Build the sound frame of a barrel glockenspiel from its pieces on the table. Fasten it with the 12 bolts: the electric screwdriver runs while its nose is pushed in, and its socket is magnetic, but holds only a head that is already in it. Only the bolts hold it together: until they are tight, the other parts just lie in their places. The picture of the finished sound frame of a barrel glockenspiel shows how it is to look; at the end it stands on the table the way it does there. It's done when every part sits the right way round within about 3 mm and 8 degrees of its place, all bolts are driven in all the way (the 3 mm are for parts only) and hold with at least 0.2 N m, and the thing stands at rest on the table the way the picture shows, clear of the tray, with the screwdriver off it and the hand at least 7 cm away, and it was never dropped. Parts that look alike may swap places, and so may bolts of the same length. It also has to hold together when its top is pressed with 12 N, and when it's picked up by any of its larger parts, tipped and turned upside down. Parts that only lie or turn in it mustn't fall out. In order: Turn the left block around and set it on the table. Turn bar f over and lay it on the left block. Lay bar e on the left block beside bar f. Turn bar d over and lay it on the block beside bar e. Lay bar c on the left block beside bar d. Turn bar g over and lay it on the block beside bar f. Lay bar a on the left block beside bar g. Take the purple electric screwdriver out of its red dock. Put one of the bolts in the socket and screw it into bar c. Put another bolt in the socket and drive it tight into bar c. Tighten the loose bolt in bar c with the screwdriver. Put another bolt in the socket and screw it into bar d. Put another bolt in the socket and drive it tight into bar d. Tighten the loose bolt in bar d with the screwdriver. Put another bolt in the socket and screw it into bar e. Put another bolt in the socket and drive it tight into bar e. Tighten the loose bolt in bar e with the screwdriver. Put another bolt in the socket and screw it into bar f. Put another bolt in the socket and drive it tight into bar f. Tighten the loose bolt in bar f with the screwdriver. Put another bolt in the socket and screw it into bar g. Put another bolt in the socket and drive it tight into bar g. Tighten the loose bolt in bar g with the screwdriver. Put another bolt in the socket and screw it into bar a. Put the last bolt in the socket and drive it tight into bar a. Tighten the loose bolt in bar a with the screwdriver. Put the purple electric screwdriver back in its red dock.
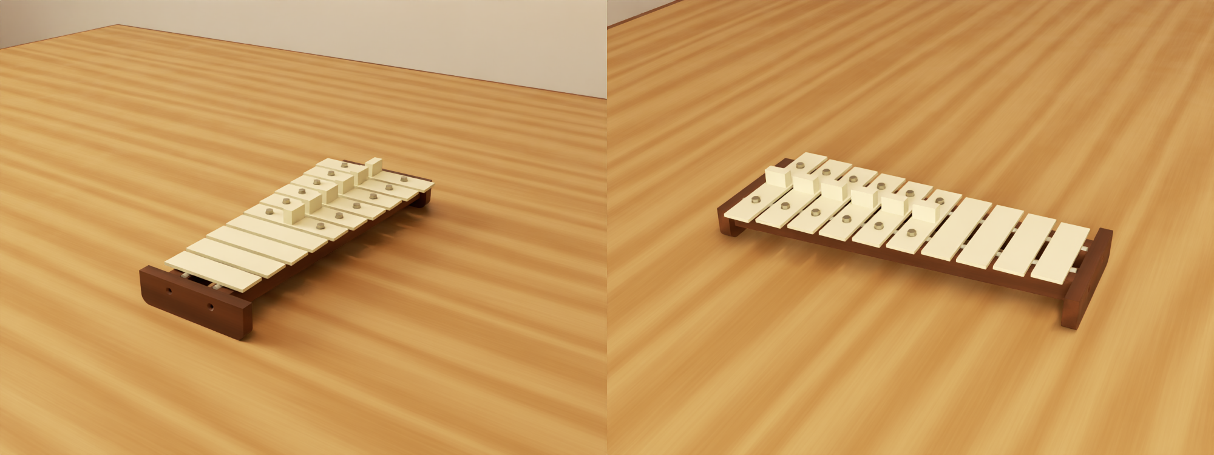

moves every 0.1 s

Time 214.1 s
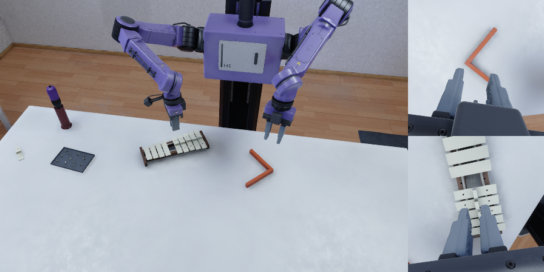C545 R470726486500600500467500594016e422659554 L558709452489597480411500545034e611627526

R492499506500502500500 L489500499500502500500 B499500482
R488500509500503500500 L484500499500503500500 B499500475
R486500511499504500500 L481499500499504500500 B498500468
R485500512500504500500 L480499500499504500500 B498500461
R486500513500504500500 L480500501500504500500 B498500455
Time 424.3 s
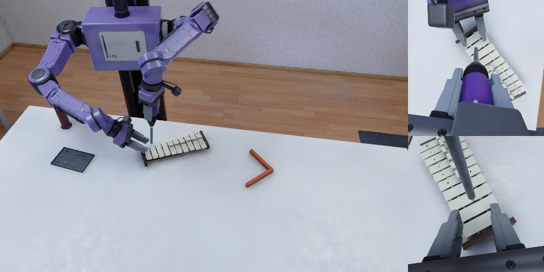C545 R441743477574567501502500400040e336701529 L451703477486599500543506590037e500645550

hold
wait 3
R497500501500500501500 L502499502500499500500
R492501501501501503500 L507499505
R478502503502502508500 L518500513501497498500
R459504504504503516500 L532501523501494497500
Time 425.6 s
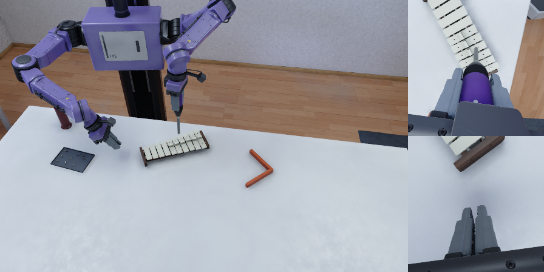C545 R408746480539592503492507401007e323687531 L476705494495600499529502596037e517643567

R420505507506507531500 L535512523501495496500
R420505507505507531500 L522514513501497497500
R419503507504507531500 L512512506
R418502507503507531500 L506509503
R418502507503507531500
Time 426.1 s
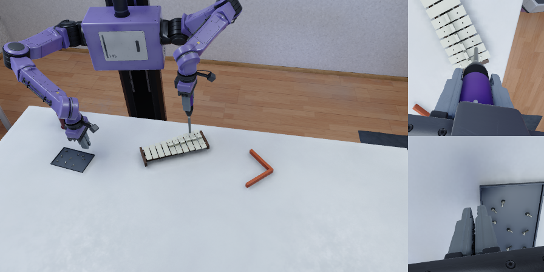C545 R375748482498600507479506403007e317675534 L484711499498600500525500597037e523646573

R423503507502506530500 L502502501
R430505507502506527500 L502500500
R445509505501504521500 L501500500
R465514503501503514500
R482515502
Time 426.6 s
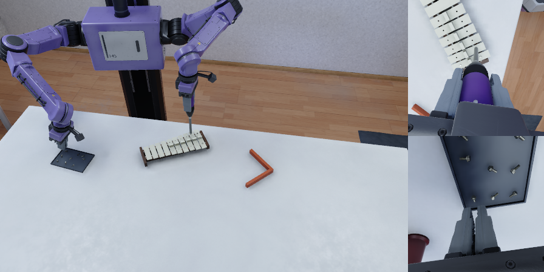C545 R352751484469595510471500404007e316669536 L485711499498600500525500597037e524646573

R493512502
hold
R499502501
R500501501
hold
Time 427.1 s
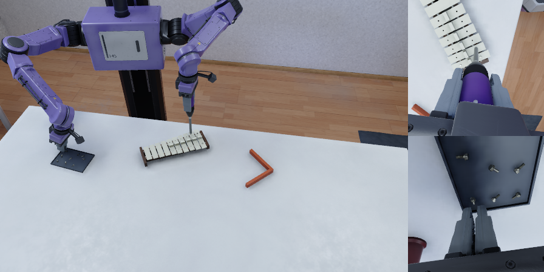C545 R351754485467594510470500404007e316670536 L485711499498600500525500597037e524646573

hold
hold
hold
hold
hold
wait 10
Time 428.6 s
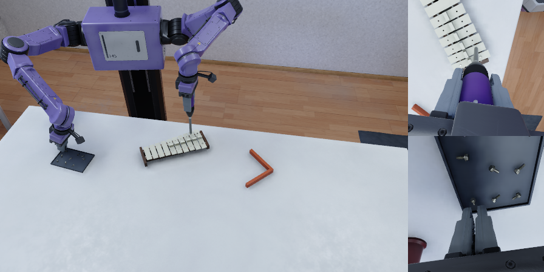C545 R351754485467594510470500404007e316670536 L485711499498600500525500597037e524646573

hold
hold
hold
hold
hold
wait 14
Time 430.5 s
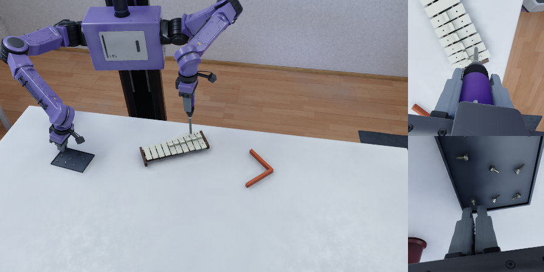C545 R351754485467594510470500404007e316670536 L485711499498600500525500597037e524646573

hold
hold
hold
hold
hold
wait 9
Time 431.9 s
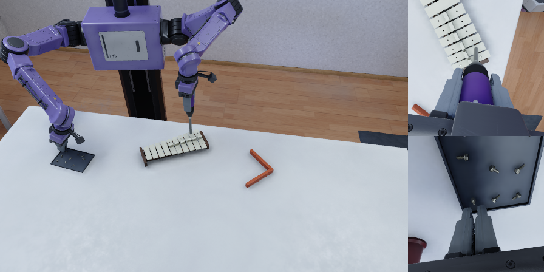C545 R351754485467594510470500404007e316670536 L485711499498600500525500597037e524646573

hold
hold
L500499500500500500506
R499501501 L501499501
R499503501 L502500501
R499504501 L503500501
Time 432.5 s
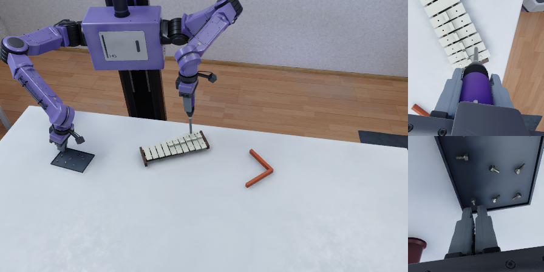C545 R351754485467594510470500404007e316670536 L485711499498600500525500597037e524646573

R500505501 L503500500
R500505500 L503501500
R500505500
R500505500 L501501500
hold
